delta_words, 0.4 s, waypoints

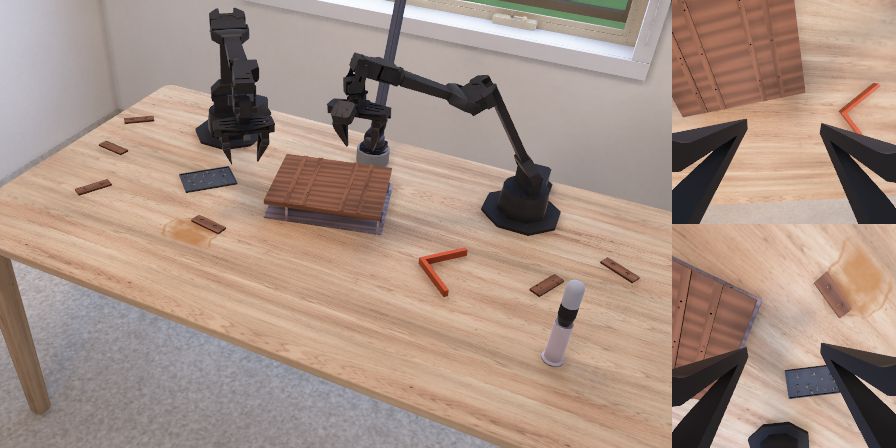R -198 918 1534, -4 100 3, -95 -3 -30, 66. L 92 831 1469, 6 100 -5, 90 -8 -42, 66. Camera 1085, 2 59 81, 100 -4 0

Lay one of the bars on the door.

R left 63 down 79 near 56 ccw 28 tipright 2
